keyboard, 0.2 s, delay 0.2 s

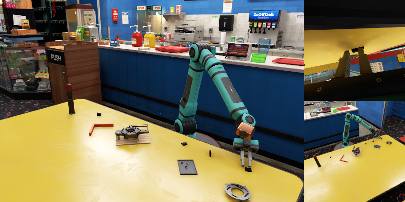R 440 646 968, -20 56 -80, 97 -1 -25, 18. Base. Camera 1424, 0 33 95, 100 0 0

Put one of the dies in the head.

-
